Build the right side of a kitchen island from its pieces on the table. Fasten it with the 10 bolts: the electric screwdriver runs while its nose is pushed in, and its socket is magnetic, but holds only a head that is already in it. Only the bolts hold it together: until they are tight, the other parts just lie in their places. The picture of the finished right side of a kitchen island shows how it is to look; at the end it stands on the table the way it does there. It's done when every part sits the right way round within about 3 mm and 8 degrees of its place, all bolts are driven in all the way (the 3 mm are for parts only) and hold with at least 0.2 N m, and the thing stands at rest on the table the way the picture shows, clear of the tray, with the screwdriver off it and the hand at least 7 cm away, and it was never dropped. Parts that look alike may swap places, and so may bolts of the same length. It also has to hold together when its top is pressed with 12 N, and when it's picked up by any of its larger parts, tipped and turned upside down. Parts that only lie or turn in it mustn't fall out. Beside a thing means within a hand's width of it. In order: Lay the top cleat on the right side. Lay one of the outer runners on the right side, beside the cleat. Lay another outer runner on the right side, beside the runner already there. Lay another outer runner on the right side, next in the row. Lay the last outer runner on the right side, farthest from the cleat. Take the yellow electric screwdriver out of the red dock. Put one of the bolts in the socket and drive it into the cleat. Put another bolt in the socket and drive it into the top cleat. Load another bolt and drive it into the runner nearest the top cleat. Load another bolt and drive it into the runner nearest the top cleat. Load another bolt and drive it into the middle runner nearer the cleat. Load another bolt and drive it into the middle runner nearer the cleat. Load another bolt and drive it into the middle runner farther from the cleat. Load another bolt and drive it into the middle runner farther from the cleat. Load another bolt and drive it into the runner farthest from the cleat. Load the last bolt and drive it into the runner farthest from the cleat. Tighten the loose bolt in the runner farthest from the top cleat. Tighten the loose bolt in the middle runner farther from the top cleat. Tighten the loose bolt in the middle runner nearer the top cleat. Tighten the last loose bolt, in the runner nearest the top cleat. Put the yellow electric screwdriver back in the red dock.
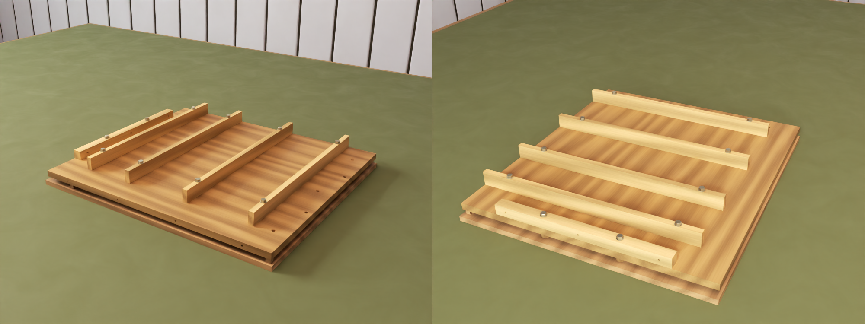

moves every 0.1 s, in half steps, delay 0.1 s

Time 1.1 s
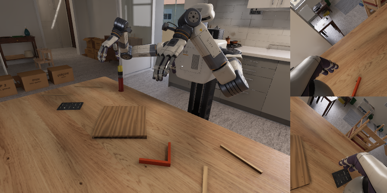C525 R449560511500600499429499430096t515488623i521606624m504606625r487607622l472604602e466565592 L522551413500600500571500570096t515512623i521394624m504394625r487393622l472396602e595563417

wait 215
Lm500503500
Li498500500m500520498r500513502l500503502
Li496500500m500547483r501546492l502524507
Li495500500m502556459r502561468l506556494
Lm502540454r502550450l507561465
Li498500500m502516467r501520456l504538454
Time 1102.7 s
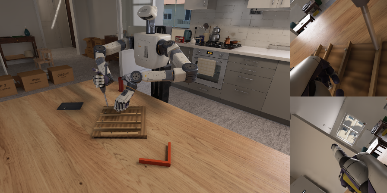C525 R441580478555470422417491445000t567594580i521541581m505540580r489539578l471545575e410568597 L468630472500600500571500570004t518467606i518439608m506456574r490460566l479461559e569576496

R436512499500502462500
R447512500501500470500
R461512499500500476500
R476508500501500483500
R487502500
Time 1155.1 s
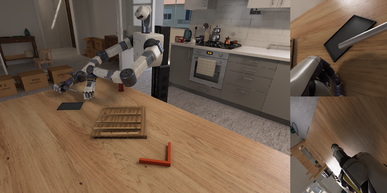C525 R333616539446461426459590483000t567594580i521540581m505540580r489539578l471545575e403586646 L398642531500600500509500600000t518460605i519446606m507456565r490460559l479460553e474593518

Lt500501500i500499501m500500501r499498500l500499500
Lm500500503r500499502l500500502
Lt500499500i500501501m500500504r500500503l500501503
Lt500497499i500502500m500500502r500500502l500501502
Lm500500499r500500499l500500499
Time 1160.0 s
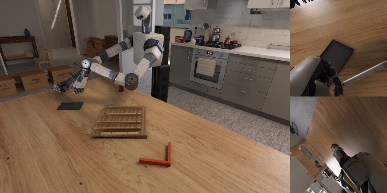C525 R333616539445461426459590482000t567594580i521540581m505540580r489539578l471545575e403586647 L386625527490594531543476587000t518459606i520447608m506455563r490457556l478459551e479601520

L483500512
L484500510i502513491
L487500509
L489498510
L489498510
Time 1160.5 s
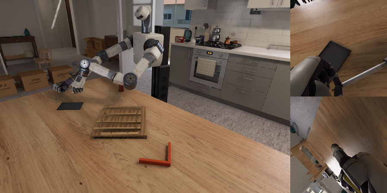C525 R332616540446460426459589483000t567594580i521540581m505540580r489539578l471545575e403586647 L383626528490594531542476587000t517459606i519447608m506455563r490457556l478459551e477601522

hold
hold
hold
hold
hold
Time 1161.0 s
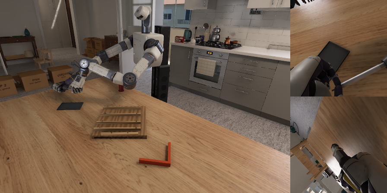C525 R332615540446460426458589483000t567594580i521540581m505540580r489539578l471545575e403586647 L382626529490594531542476587000t517459606i519447608m506455563r490457556l478459551e476601522

hold
hold
hold
hold
hold
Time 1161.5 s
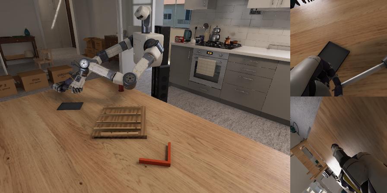C525 R332616540446460426458589483000t567594580i521540581m505540580r489539578l471545575e403586647 L382626529490594531542476587000t517459606i519447608m506455563r490457556l478459551e476601522

L497498505t502489494i502512492
L501498503t502491495i502510493
L504498500i502509493e506496492
L507498499t502492496i502508494
L508498497t502495498i502506496
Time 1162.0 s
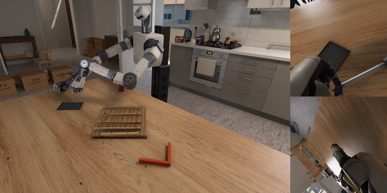C525 R332616540446460426458589482000t567594580i521540581m505540580r489539578l471545575e403586647 L383626528490594531543476587000t517459606i519447608m506455563r490457556l478459551e477600521

L508498497t500498499i500502499
L505498498t499501500i499499500
L503498497t499504500i498496500
Rm500500494 L506496496t500506500i499494500m500500501
L507488494t500507500i498491500m500501505r500500503l501502503
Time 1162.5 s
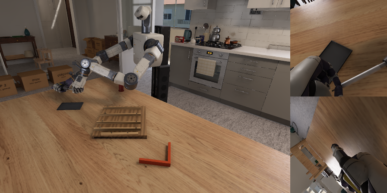C525 R333616539446460426459590482000t567594580i521540581m505540580r489539578l471545575e403586647 L384625527490594531543476587000t517461607i519445607m506455563r490457556l478459551e479600520

L508480493i499494500m500502507r500502506l501502505
Li500498500m500502508r500501504l500501504
Lm500501504r500502506l500501502
L500498500m500500503l500500502
Lm500500502
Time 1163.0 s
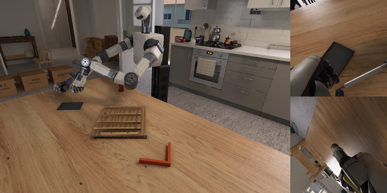C525 R333616539446461426459590482000t567594580i521540581m505539580r489539578l471545575e403586647 L386623526490594532543476587004t517467606i518439608m506457571r490459563l478461556e479599519

Lr500500502
Lm500499502l500500502
hold
hold
Ll501500501
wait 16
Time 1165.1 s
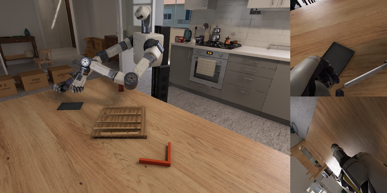C525 R333616539445461426459590482000t567594580i521540581m505539580r489539578l471545575e403586647 L385622526490594531543476587005t517467606i518439608m506456574r490460566l479461559e479599519

hold
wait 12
R514492498500498504500 L504490495500502500500
R534482498500494513500e491498520 L511476490
R559470496502488525500 L531472486495510502500
R577458496502484534500 L552482487488520501500
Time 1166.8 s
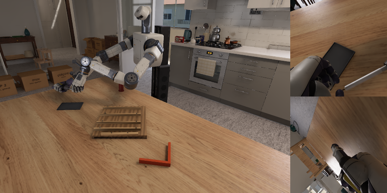C525 R337614539450458425455587481000t567594580i521540581m505539580r489539578l471545575e402586650 L387620525490594531544476587005t517467606i518439608m506456574r490460566l479461559e480598517

R589452493501482540500 L573498490485530500500
R593448495500480542500 L582506489485532500500
R593446495498480543500e489496528 L586512489485534500500
R593444495498480543500 L586512489484536501500t500499500i500501500
R593446495500480544500 L586512489482536501500t500498499i500502499m500500499
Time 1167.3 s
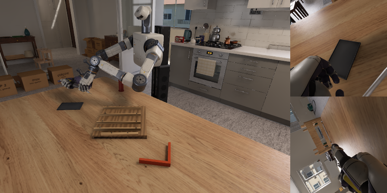C525 R359602537478446419432568473000t566594580i521540581m505539580r489539578l471545575e399586657 L404620522496598521564486576005t517467606i518439608m506456574r490460566l479461559e500599508

R592448496500480544500i501499496 L588512490482536501500t500499500i500501500m500500501
R592448496500480544500 L588514490485534500500m500500501e606468465
R594446497500480544500 L586514489485534500500m500500501
R592446496500480544500e487468505 L579512490485532500500
R591448498500480544500 L571508493487530500500
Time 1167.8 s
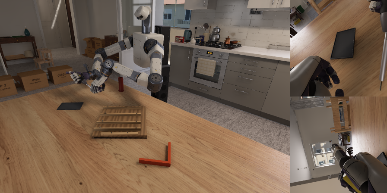C525 R383590537512444418417540461000t566594580i522540581m505539579r489538578l471545575e397581660 L426623519500600507583496555003t517466606i518440608m506457575r490460566l479461559e525592500

R590446495500480544500 L558506494489524499500
R589446493500482542500 L545504494494518499500
R592446492500480542500 L526504497496510500500
R592446492500480544500e492452488
R595444491501480545500
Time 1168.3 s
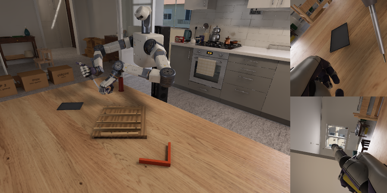C525 R406577536543454423416509447000t566594580i522540581m505539579r489538578l471545575e395573659 L437625517500600500591500541003t517466606i518440608m506457575r490460566l479461559e537584498

R595444491501482545500 L500500500
R592444492500482542500
R587446492501482540500e498440481
R571456493500484533500
R551468495501488527500
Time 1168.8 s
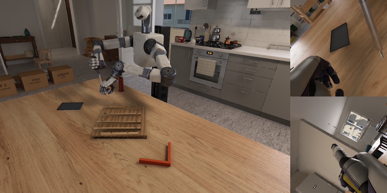C525 R429565534567473431426481435000t566594580i522540581m505539579r489538578l471545575e394560655 L437625517500600500591500542003t517466606i518440608m506457575r490460566l479461559e537584498

R529480498501492516500
hold
hold
R500500500499500502500
hold
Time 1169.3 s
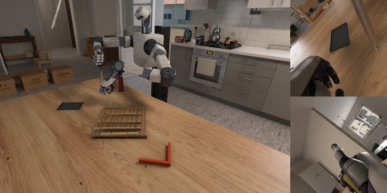C525 R434562534573480434431475432000t566594580i522540581m505539579r489538578l471545575e394557654 L437625517500600500591500542003t517466606i518440608m506457575r490460566l479461559e537584498

R500500500501500503500
R500498500
hold
hold
B500501502
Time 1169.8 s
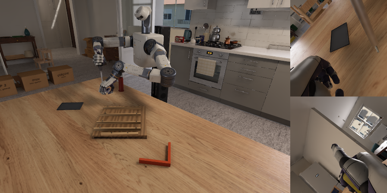C525 R434563534573481434432474432000t566594580i522540581m505539579r489538578l471545575e394557654 L437625517500600500591500542003t517466606i518440608m506457575r490460566l479461559e537584498

B497510513
Rm500500494 B492523530
B487536547
B486541554
B489538549
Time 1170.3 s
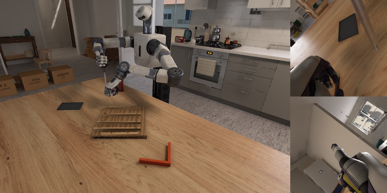C525 R451563519579480442438474426000t566594580i522540581m505539579r489538578l471545575e402557631 L455625503500600499587500550003t517466606i518440608m506457575r490460566l479461559e562584492

B494526534
B498513517
B498512516
B496523530
B494538546
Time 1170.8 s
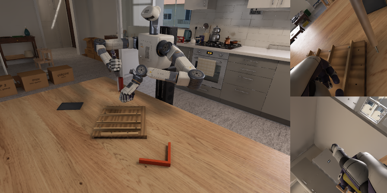C525 R470562504584480450446474420000t566594580i522540581m505539579r489538578l471545575e410557611 L477624489500600499581500559003t517466606i518440608m506457575r490460566l479461559e583584489

B495543552
B496539547
Rr500500494 B498525530
hold
hold
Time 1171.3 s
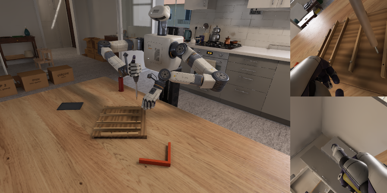C525 R503563483591481463459474412000t566594580i522540581m505539579r489538577l471545575e423557583 L511625468499600500571500570003t517466606i518440608m506457575r490460566l479461559e611584485

hold
hold
hold
hold
hold
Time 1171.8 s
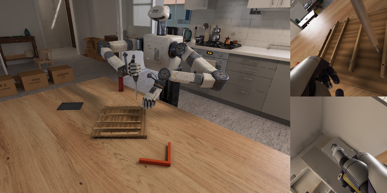C525 R501563484591481463459474413000t566594580i522540581m505539579r489538577l471545575e422557584 L509625470500600500572500570003t517466606i518440608m506457575r490460566l479461559e610584485

hold
hold
hold
hold
hold
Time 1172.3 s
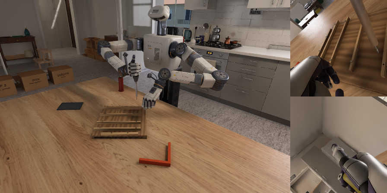C525 R501563484591481463459474413000t566594580i522540581m505539579r489538577l471545575e423557584 L509625469500600500572500570003t517466606i518440608m506457575r490460566l479461559e610584485

R500500500
R503516499 L500510500
R503534497 L503524499
R503544497 L501530498
R501536498 L500526500
R500524500 L498514499
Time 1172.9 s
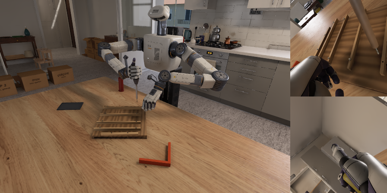C525 R502569483591480463459474413000t566594580i522540581m505539579r489538577l471545575e424561583 L509629469500600500572500570003t517466606i518440608m506457575r490460566l479461559e610586486

R499514502 L499506502
R499508502
R499508502
R500506500
R500506500
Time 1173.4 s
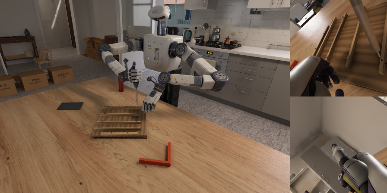C525 R501572484591481463459474413000t566594580i522540581m505539579r489538577l471545575e424563583 L509630469500600500572500570003t517466606i518440608m506457575r490460566l479461559e610586486

hold
hold
hold
hold
hold
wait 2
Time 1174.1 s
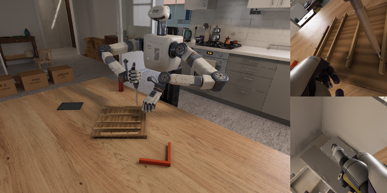C525 R501573483591480463459474413000t566594580i522540581m505539579r489538577l471545575e424563583 L509630469500600500572500570003t517466606i518440608m506457575r490460566l479461559e610586486

hold
hold
hold
hold
hold
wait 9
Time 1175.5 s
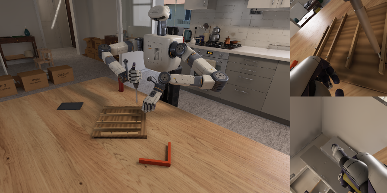C525 R501573483591480463459474413000t566594580i522540581m505539579r489538577l471545575e424563583 L509630469500600500572500570003t517466606i518440608m506457575r490460566l479461559e610586486

hold
hold
hold
hold
hold
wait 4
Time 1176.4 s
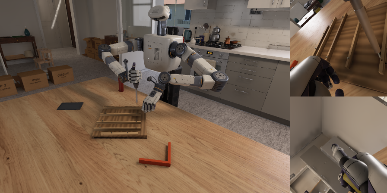C525 R501573483591480463459474413000t566594580i522540581m505539579r489538577l471545575e424563583 L509630469500600500572500570003t517466606i518440608m506457575r490460566l479461559e610586486

hold
hold
hold
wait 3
R500502500
R500506500
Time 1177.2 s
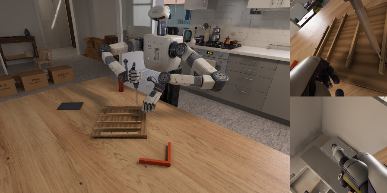C525 R501573483591480463459474413000t566594580i522540581m505539579r489538577l471545575e424564583 L509630469500600500572500570003t517466606i518440608m506457575r490460566l479461559e610586486

R498508499
R498508499i500499496
R500508500
R502508501
R500506500
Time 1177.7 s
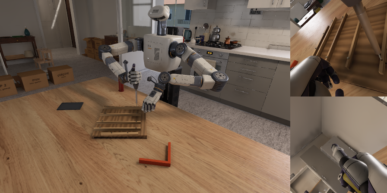C525 R501575483591480463459474413000t566594580i522540581m505539579r489538577l471545575e424565583 L509630469500600500572500570003t517466606i518440608m506457575r490460566l479461559e610586486

R500504500
R500504500
R500504500
R500504500
hold
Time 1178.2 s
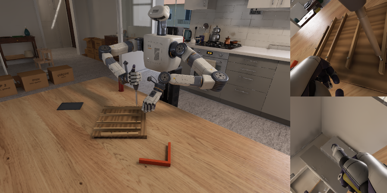C525 R501576483591481463458474413000t566594580i522540581m505539579r489538577l471545575e424565583 L509630469500600500572500570003t517466606i518440608m506457575r490460566l479461559e610586486

hold
hold
hold
hold
hold
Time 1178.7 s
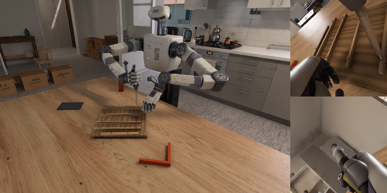C525 R501576483591481463459474413000t566594580i522540581m505539579r489538577l471545575e424565583 L509630469500600500572500570003t517466606i518440608m506457575r490460566l479461559e610586486

hold
R500500500
R500496500
R500492500
R500488500e499488497
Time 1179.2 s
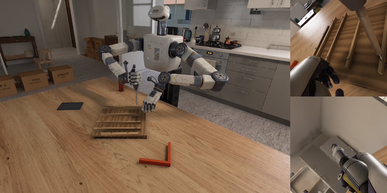C525 R501576483591481463459474413000t566594580i522540581m505539579r489538577l471545575e424565583 L509630469500600500572500570003t517466606i518440608m506457575r490460566l479461559e610586486

R501484503 Le502498501
R501488503
R502490501
R500500500
hold
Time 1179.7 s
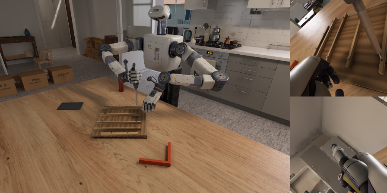C525 R501574484591481463459474413000t566594580i522540581m505539579r489538577l471545575e424563582 L509630469500600500572500570003t517466606i518440608m506457575r490460566l479461559e610586486

hold
hold
hold
hold
hold
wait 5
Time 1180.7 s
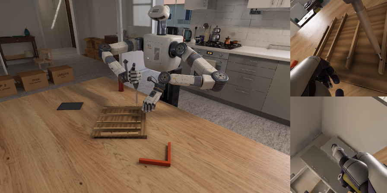C525 R501574483591480463458474413000t566594580i522540581m505539579r489538577l471545575e424563582 L509630469500600500572500570003t517466606i518440608m506457575r490460566l479461559e610586486

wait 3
R500500500
R500502500
R500506500
R500506500
R500506500
R500504500
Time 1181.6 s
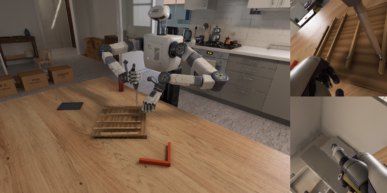C525 R501575483591480463458474413000t566594580i522540581m505539579r489538577l471545575e424563582 L509630469500600500572500570003t517466606i518440608m506457575r490460566l479461559e610586486

R500504500
R500504500
hold
R502502501
hold
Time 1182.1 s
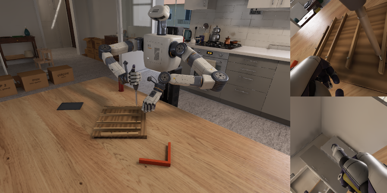C525 R501576483591481463458474413000t566594580i522540581m505539579r489538577l471545575e425564582 L509630469500600500572500570003t517466606i518440608m506457575r490460566l479461559e610586486

hold
hold
hold
hold
hold
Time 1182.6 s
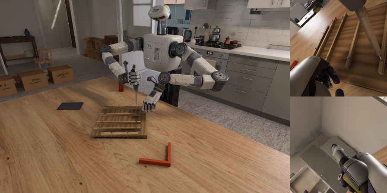C525 R501576483591481463459474413000t566594580i522540581m505539579r489538577l471545575e425564582 L509630469500600500572500570003t517466606i518440608m506457575r490460566l479461559e610586486

hold
hold
R500498500
R500496500
R500492500
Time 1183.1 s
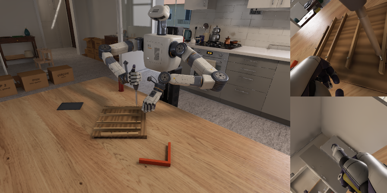C525 R501576483591481463459474413000t566594580i522540581m505539579r489538577l471545575e425564582 L509630469500600500572500570003t517466606i518440608m506457575r490460566l479461559e610586486

R500488500
R500486500
R500488500
hold
hold
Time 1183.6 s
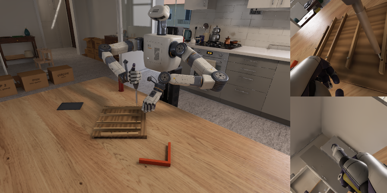C525 R501574483591480463458474413000t566594580i522540581m505539579r489538577l471545575e424563582 L509630469500600500572500570003t517466606i518440608m506457575r490460566l479461559e610586486

hold
hold
hold
hold
hold
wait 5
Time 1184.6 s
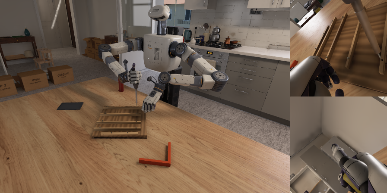C525 R501574483591480463458474413000t566594580i522540581m505539579r489538577l471545575e424563582 L509630469500600500572500570003t517466606i518440608m506457575r490460566l479461559e610586486

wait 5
R499502502
R499504502
R499508502
R501508503
R502508501
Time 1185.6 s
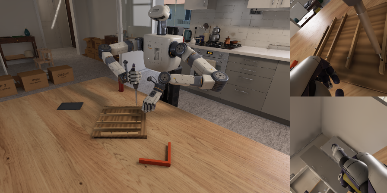C525 R501575484591481463458474413000t566594580i522540581m505539579r489538577l471545575e424564583 L509630469500600500572500570003t517466606i518440608m506457575r490460566l479461559e610586486

hold
R500502500i500499496
R500502500
hold
R500502500
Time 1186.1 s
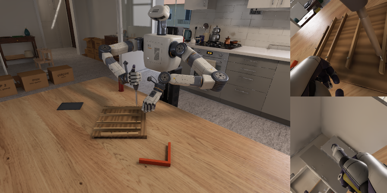C525 R501576483591480463458474413000t566594580i521540581m505539579r489538577l471545575e425564582 L509630469500600500572500570003t517466606i518440608m506457575r490460566l479461559e610586486

hold
hold
hold
hold
hold
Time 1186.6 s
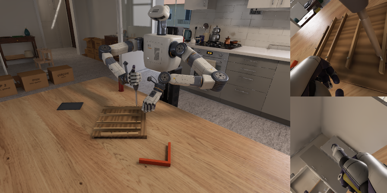C525 R501577483591480463458474413000t566594580i521540581m505539579r489538577l471545575e425565582 L509630469500600500572500570003t517466606i518440608m506457575r490460566l479461559e610586486

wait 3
R500500500m500500494
R500504500
R500506500
R500506500
R500506500
